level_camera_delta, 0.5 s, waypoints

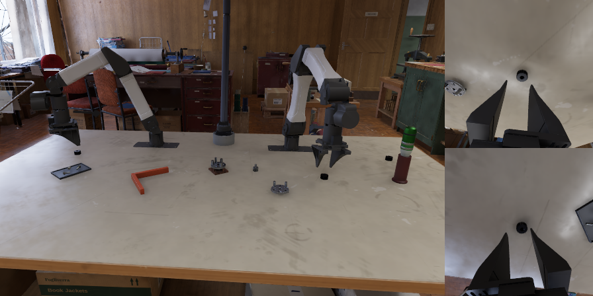R -599 423 1226, 1 100 -2, 39 -2 -92, 44. L 349 423 986, -3 99 -15, 100 4 3, 44. Camera 476, 0 35 94, 100 0 0

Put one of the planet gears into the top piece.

R500500500500500500500 L502511500499500499494
